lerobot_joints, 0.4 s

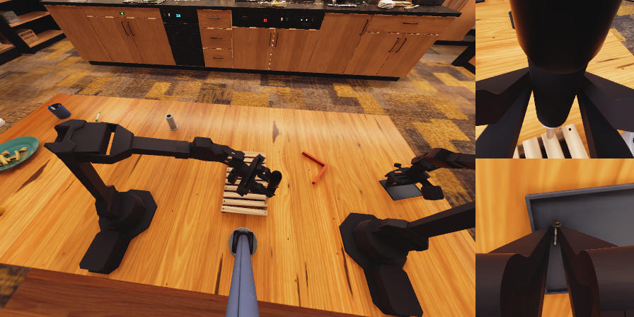R joints -33 2 131 0 46 133, 303 -629 15, 0 0 -100, 23 -97 0, 5. L joints 68 16 100 81 37 80, 148 -83 175, -31 -84 -44, -94 35 0, 29. Camera -87 8 659, 58 6 -81, 11 -99 0
{"right_j1.pos": -33.4, "right_j2.pos": 2.4, "right_j3.pos": 131.1, "right_j4.pos": 0.2, "right_j5.pos": 46.3, "right_j6.pos": 133.3, "right_grip.pos": 8, "left_j1.pos": 68.3, "left_j2.pos": 16.4, "left_j3.pos": 100.1, "left_j4.pos": 80.8, "left_j5.pos": 37.5, "left_j6.pos": 80.0, "left_grip.pos": 45}

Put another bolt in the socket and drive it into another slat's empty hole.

{"right_j1.pos": -33.3, "right_j2.pos": 2.4, "right_j3.pos": 131.1, "right_j4.pos": 0.2, "right_j5.pos": 46.4, "right_j6.pos": 133.1, "right_grip.pos": 0, "left_j1.pos": 68.3, "left_j2.pos": 16.4, "left_j3.pos": 100.1, "left_j4.pos": 80.7, "left_j5.pos": 37.6, "left_j6.pos": 80.0, "left_grip.pos": 37}
